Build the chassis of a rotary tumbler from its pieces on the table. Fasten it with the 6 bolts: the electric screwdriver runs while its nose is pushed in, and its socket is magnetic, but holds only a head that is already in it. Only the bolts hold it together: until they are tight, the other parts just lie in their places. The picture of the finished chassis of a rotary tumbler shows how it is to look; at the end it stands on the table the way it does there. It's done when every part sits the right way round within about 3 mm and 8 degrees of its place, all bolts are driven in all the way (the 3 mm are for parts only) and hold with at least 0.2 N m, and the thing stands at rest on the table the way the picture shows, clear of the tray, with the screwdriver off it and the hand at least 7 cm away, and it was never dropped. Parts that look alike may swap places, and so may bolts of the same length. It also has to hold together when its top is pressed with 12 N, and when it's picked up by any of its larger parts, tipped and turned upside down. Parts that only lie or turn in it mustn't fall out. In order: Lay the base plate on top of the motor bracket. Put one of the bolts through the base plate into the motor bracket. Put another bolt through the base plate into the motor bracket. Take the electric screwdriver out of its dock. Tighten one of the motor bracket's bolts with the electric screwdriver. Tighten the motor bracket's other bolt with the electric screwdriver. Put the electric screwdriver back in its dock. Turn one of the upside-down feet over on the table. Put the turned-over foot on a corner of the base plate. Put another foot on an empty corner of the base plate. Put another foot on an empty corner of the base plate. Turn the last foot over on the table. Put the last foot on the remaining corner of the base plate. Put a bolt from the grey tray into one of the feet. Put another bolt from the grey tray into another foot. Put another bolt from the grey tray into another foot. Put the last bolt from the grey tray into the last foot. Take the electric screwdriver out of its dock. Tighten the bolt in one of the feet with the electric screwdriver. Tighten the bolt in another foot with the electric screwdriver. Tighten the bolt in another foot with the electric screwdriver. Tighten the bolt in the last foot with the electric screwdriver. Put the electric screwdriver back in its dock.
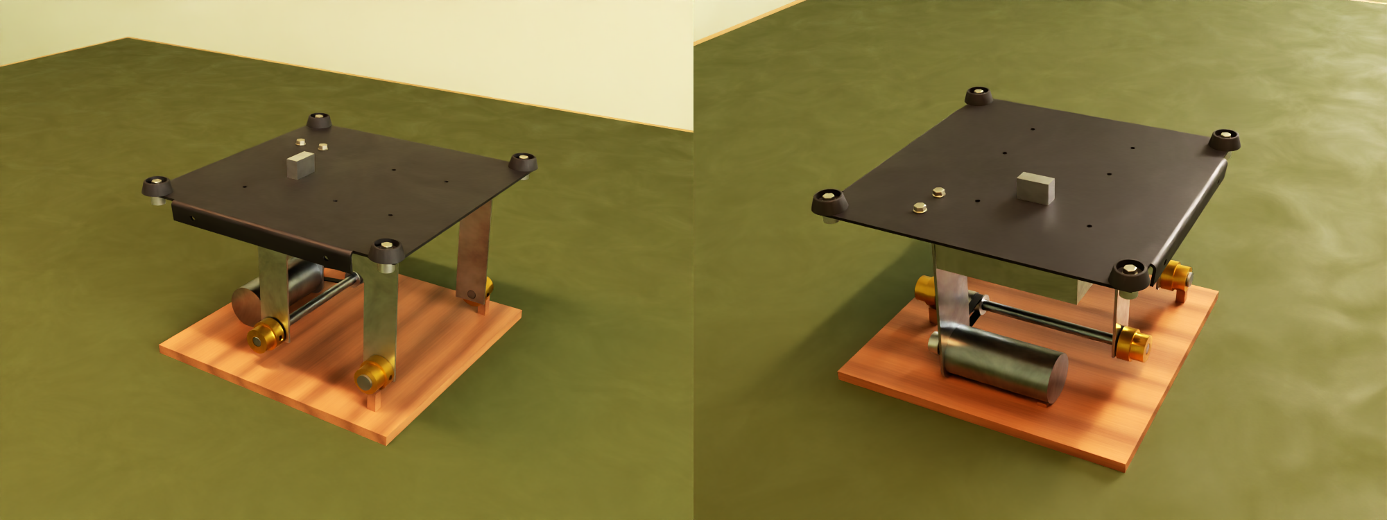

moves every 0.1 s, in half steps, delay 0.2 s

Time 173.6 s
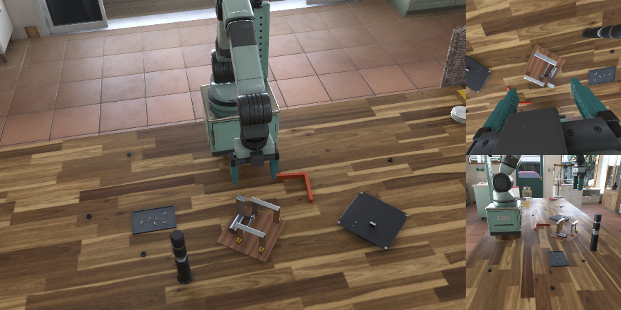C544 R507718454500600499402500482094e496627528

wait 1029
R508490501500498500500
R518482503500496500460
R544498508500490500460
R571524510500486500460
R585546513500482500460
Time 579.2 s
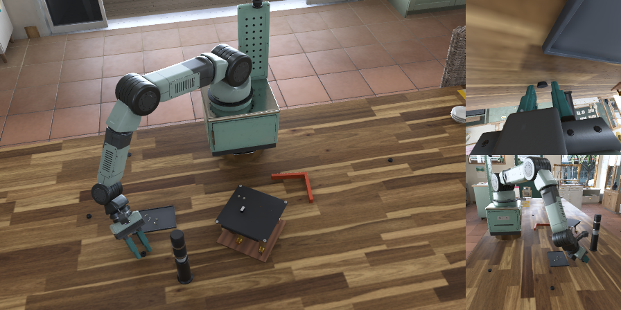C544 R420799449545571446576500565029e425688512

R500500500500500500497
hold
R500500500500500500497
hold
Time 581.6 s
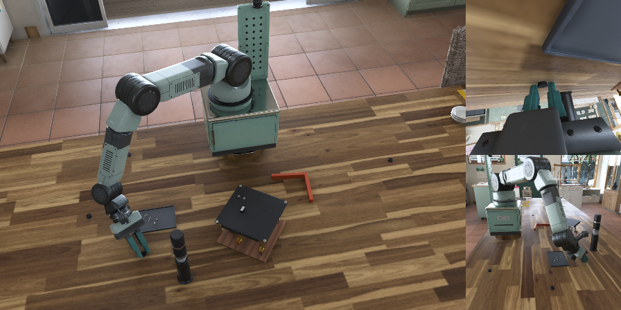C544 R420799449545572447576500564018e426688511

R502496500536500531500
R500496500539500533500
R500498500538500531500
R500504500532500529500
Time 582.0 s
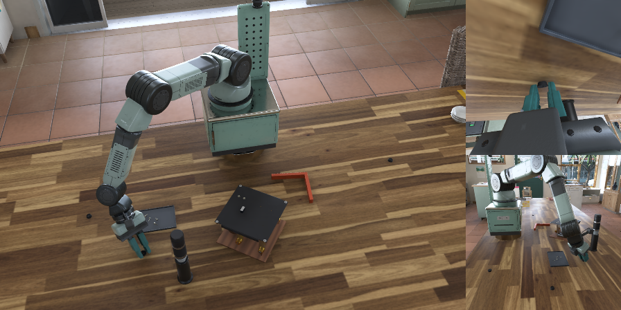C544 R420798449529589466576500565018e441680501

R500506500528500526500
R500508500526500522500
R500508500526500522500
R500506498522500520500
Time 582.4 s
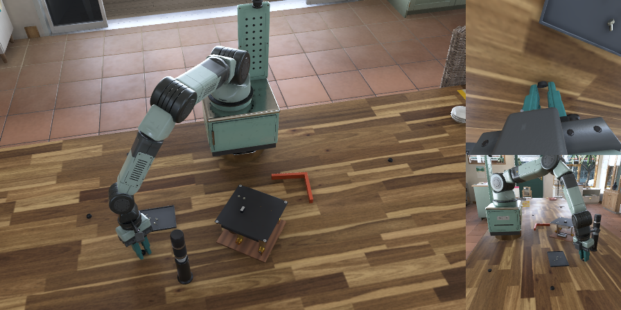C544 R420799449511598486576500565018e458682492

R502504496517500515500
R506504495509500509500
R509504491
R511504489
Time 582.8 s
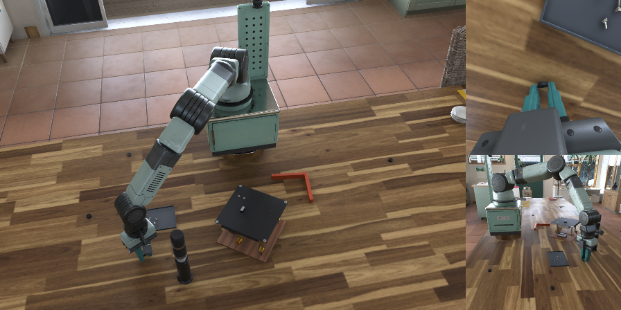C544 R421800448500600499576501565018e468686487

R509504491
R511506489
R511506489
R509504489
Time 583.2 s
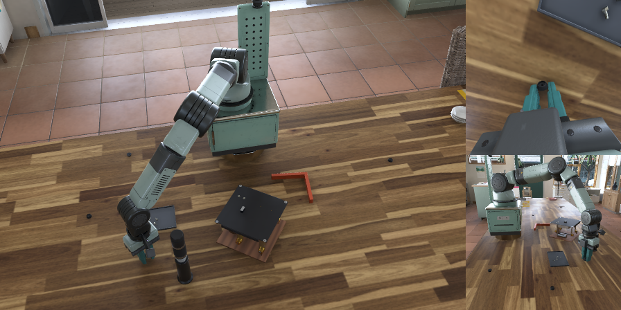C544 R423800445499600499576501565018e470688486

R509502491
R507502493
hold
hold
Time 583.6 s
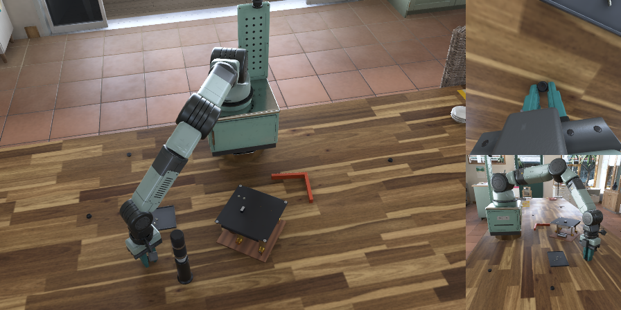C544 R425801443500600499576501565018e471689486

hold
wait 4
R500500500502500500514
R500500500502500500510
hold
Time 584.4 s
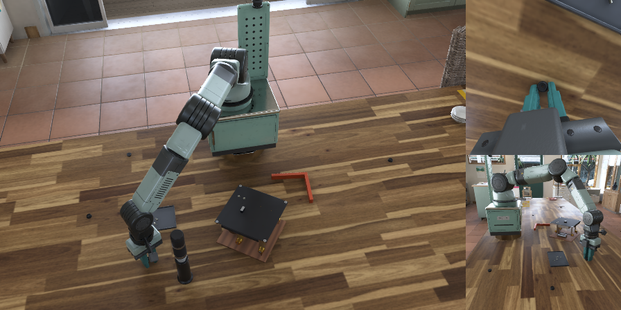C544 R425801443500600499576501565018e471690486

hold
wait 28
R500502500500500500486
hold
hold
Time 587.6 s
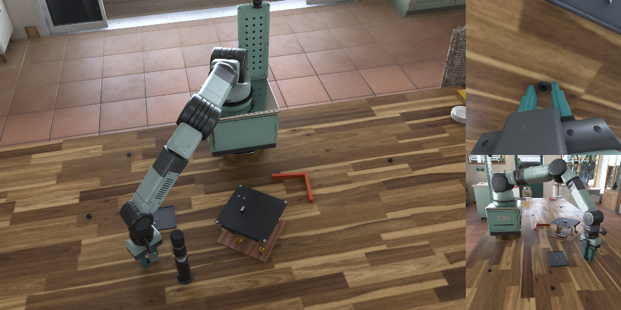C544 R425801443500600500576501565028e471690486

hold
hold
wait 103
R500492500
R500476500
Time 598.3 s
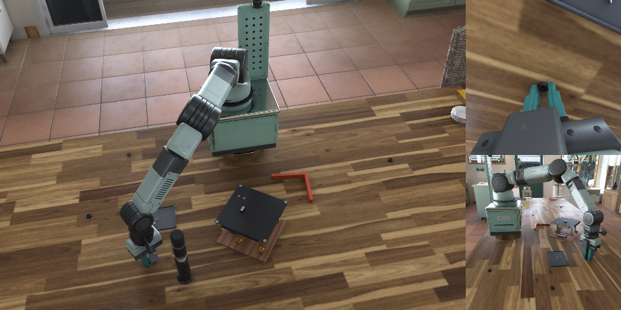C544 R425801443500600500576500565018e471690486

R502454500
R504428500
R512412503500502500500
R524404506500506500500
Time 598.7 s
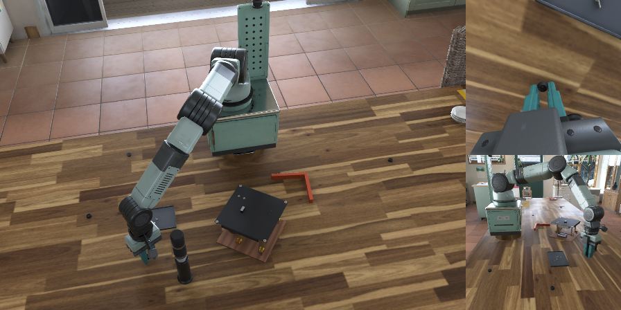C544 R425792443499600499576501565018e473682487

R533400509500510500500
R541404511500512500500
R547408516502514500500
R553414518502514500500
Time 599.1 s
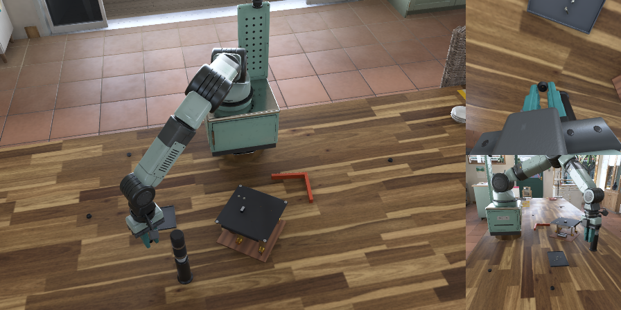C544 R432770445499600498580502560018e482665492

R561416519500516500500
R568424522500520498500
R576434524502522500500e569450542
R584452527502524500500
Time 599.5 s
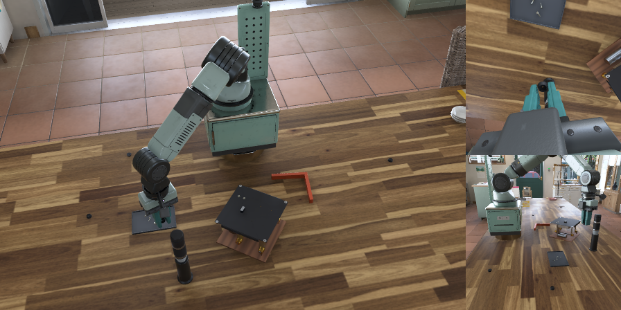C544 R445752449499600498587501549018e494651501

R590474528502524500500
R592498530500526500500
R592526530500526500500
R580550523500522500500
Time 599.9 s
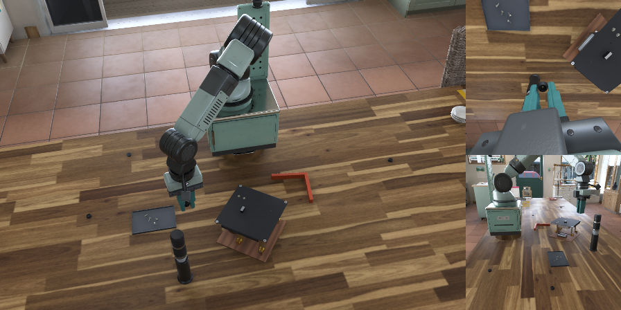C544 R464746456499600499595501532018e508643510

R561570517502516498500
R537580511500510498500
R517576507500506500500
R506558504
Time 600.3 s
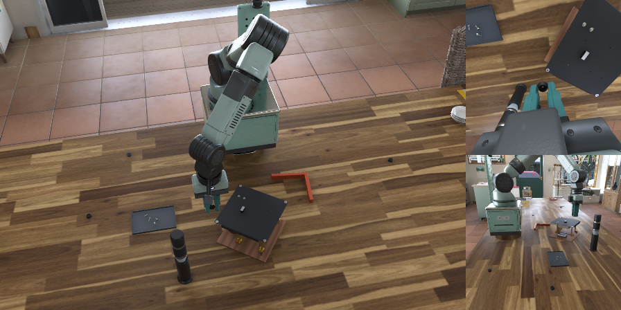C544 R478760460499600500598501519018e516647508

R502536500
R500514498
R500504500
hold
